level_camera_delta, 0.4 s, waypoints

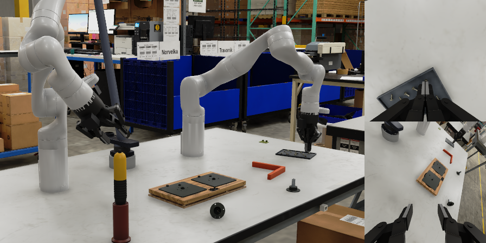R -189 283 1354, 48 72 49, 87 -43 -22, 50. L 534 477 2058, 0 100 0, 51 0 -86, 0. Camera 1275, 0 18 98, 100 -1 0

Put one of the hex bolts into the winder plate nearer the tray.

R500500500 L507507505500499500501
